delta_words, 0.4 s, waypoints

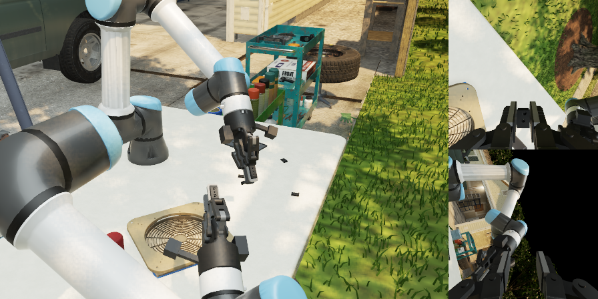R -20 459 711, -12 -45 89, 22 -88 -41, 31. L 66 508 913, 19 73 -66, 31 -68 -66, 15. Camera 732, 0 44 90, 100 -1 0

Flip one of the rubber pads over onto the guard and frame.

R right 19 down 19 away 34 tipaway 1 cw 3 tipright 4 close 6 L left 38 up 54 near 58 tipnear 15 cw 6 tipright 6 close 14
